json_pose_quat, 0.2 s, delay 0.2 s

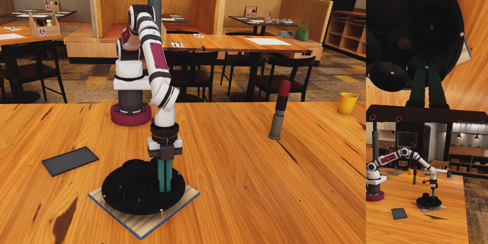R 519 107 45, 10 1 -100, -11 99 0, 5. Camera 1101 59 519, -89 13 -44, 13 99 4
{"arm": {"position": [0.519, 0.107, 0.045], "rotation": [0.048, -0.057, 0.997, 0.003], "gripper": 0.005}}

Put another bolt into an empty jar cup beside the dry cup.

{"arm": {"position": [0.519, 0.109, 0.044], "rotation": [0.049, 0.133, 0.990, -0.003], "gripper": 0.000}}
